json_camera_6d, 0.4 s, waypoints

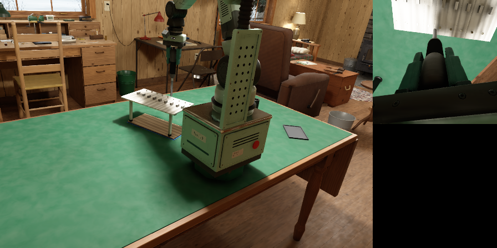R -60 -292 1350, -8 90 43, -96 -18 20, 34. Camera 1392, 8 -90 -42
{"arm": {"position": [-0.060, -0.292, 1.350], "rotation": [-0.255, 0.397, -0.882, -0.964, -0.177, 0.199], "gripper": 0.034}}

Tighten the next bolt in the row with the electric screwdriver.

{"arm": {"position": [-0.060, -0.293, 1.349], "rotation": [-0.255, 0.396, -0.882, -0.964, -0.177, 0.200], "gripper": 0.000}}
